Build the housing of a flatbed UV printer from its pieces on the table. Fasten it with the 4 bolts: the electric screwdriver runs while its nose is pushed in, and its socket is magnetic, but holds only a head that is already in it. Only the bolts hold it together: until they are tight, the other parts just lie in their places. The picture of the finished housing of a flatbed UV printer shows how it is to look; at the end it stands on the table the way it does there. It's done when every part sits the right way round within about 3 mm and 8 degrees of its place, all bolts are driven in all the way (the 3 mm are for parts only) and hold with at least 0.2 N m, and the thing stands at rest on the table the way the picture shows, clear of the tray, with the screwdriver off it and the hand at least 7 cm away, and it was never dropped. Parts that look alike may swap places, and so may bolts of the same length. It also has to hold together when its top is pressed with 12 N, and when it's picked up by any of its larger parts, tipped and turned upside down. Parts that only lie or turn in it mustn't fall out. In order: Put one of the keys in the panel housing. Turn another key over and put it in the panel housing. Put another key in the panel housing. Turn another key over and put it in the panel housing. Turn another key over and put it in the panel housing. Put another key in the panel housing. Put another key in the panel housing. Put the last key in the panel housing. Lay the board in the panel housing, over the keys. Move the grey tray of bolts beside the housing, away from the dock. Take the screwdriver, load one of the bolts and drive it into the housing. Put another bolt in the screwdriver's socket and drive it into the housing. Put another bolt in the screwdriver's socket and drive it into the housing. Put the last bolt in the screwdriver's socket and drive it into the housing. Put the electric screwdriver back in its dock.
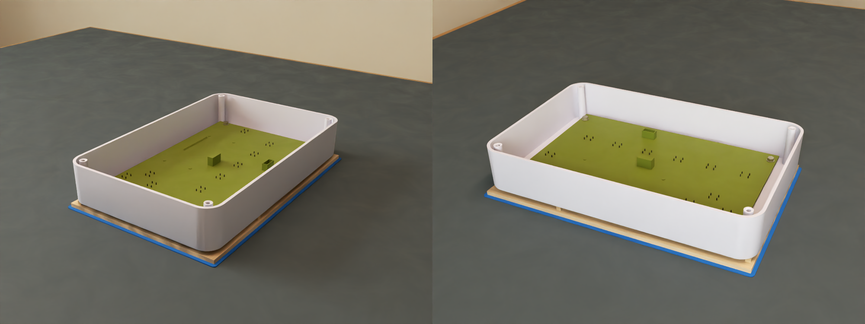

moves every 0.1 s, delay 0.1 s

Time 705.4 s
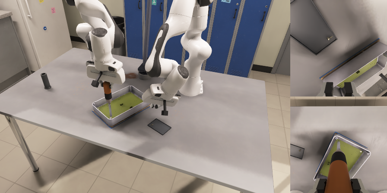C537 R450658483500600500407500537037e411567589 L511694485455588516412460475017e560560546

L498506496493517494500
L498506496493517494500
L498506495493517495500
L497506496493517495500
L498506495493517495500
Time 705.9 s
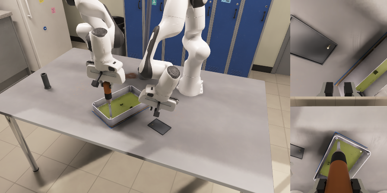C537 R450658483500600500407500537037e411567589 L510698483470594515406468509017e552562546

L498506495493517496500
L498507495494517496500
L498507495494517496500
L498508495494518496500
L498507495494518496500
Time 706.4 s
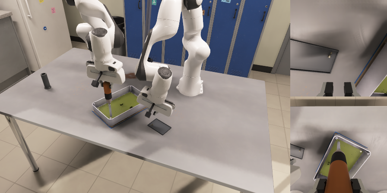C537 R450658483500600500407500537037e411567589 L509701480482598512412479542017e546564545

L499508495495518495500
L498508495495517496500
L498508496494517496500e486507502
L498507496494518496500
L498508496495518496500
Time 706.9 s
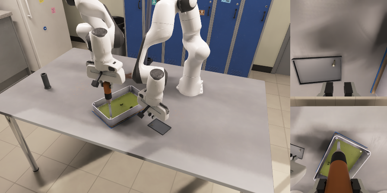C537 R450658483500600500407500537037e411567589 L508705478493600506430491571017e539568545

L498510495495517496500
L498512496496514497500
L498513497497509498500
L499510499498504499500
hold
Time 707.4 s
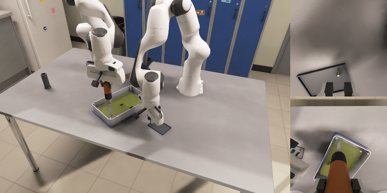C537 R450658483500600500407500537037e411567589 L507711476500600500449499586017e533572544

L500500500500500500500
hold
hold
hold
hold
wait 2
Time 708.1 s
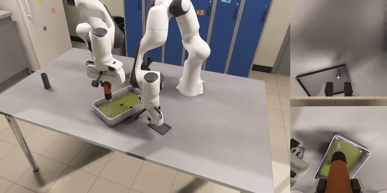C537 R450658483500600500407500537037e411567589 L507712476500600500450500586017e532573543

hold
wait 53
L502505501500500500503
L505513502
L507517503
L505515503500500500495
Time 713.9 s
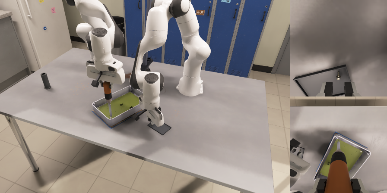C537 R450658483500600500407500537037e411567589 L508714476500600500450500586020e531574542

L502511501
L500506500
L500503500
hold
L500502500
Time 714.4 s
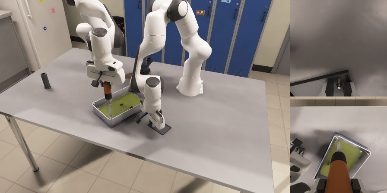C537 R450658483500600500407500537037e411567589 L509719477500600500450500586015e528577539

L500502499
hold
L500501500500500500485
hold
hold
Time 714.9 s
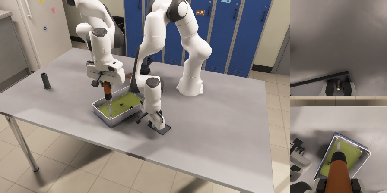C537 R450658483500600500407500537037e411567589 L509719477500600500450500586009e528577539

hold
hold
L504501501
L508500502
L511500502
L510500503
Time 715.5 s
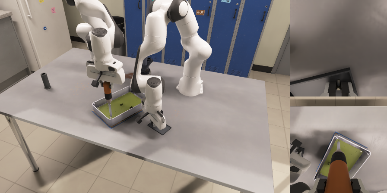C537 R450658483500600500407500537037e411567589 L511719477500600500450500587008e529576539

L506500502
L502500500500500500515
L500500500500500500504
hold
hold
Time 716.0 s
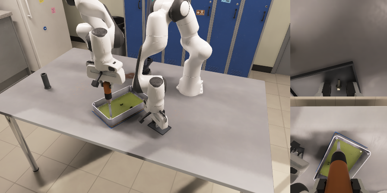C537 R450658483500600500407500537037e411567589 L513719478500600500450500586023e530576538

hold
hold
L499500499
L496500497
L493500495
L494499497
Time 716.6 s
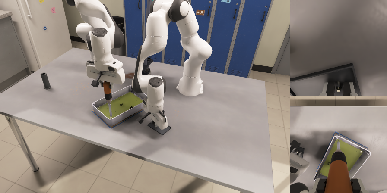C537 R450658483500600500407500537037e411567589 L512719477500600500450500586012e530576538

hold
L500500500
hold
hold
hold
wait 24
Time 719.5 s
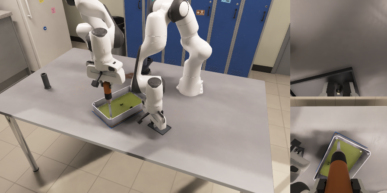C537 R450658483500600500407500537037e411567589 L511719476500600500450500586012e529576538

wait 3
L500500500500501500500e497501502
L501501499500502500500
hold
L500502500
hold
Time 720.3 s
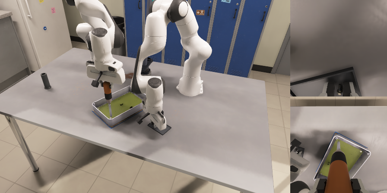C537 R450658483500600500407500537037e411567589 L511720476500600500451500587012e528577538

L500502500
L500501500
hold
L500501500
L500501500500500500488
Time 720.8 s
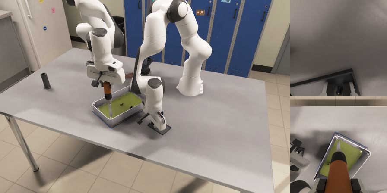C537 R450658483500600500407500537037e411567589 L511720476500600500451500587012e528577538

hold
hold
L500500500500500500505
L500500500
hold
hold
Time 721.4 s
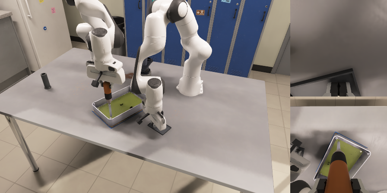C537 R450658483500600500407500537037e411567589 L511720476500600500451500587003e528577538

hold
hold
hold
L500500500500500500494
hold
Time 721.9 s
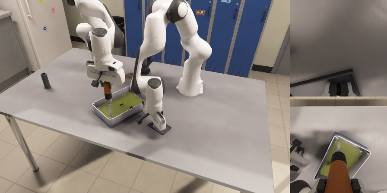C537 R450658483500600500407500537037e411567589 L511720476500600500451500587006e528577538

hold
hold
hold
hold
hold
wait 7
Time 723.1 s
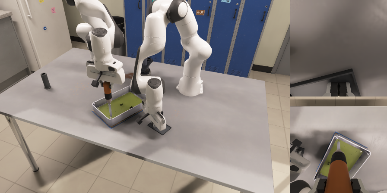C537 R450658483500600500407500537037e411567589 L511720476500600500451500587003e528577538

hold
hold
hold
hold
hold
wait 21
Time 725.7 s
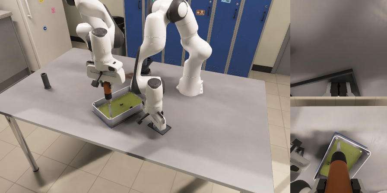C537 R450658483500600500407500537037e411567589 L511720476500600500451500587003e528577538

hold
hold
hold
hold
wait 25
R500500500
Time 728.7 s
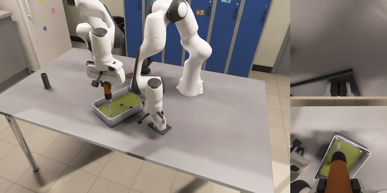C537 R450658483500600500407500537037e411567589 L511720476500600500451500587003e528577538

R500503500
R500505500
R500506500
R500506500
R500505501
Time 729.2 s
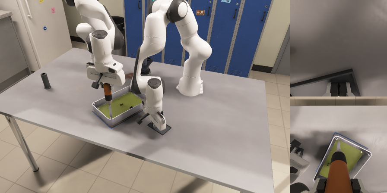C537 R450661483501600500407500537037e411568588 L511720476500600500451500587003e528577538

R500503501
R500501500
R500501500
R500502500
hold
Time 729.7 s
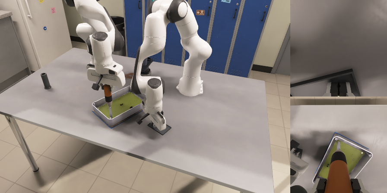C537 R450663483500600500407500537037e411568588 L511720476500600500451500587003e528577538

R500501500
R500501500
R500501500
R500500500
hold
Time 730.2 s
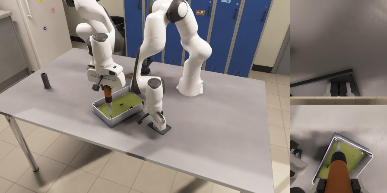C537 R450664483500600500407500537037e411568587 L511720476500600500451500587003e528577538

hold
hold
hold
R500499500
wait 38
R500500500
R500502500
R500504500
R500505500
R500507500
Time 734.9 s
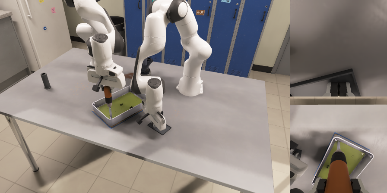C537 R450665483500600500407500537037e411569587 L511720476500600500451500587003e528577538

R500508501
R500508501
R500508501
hold
hold
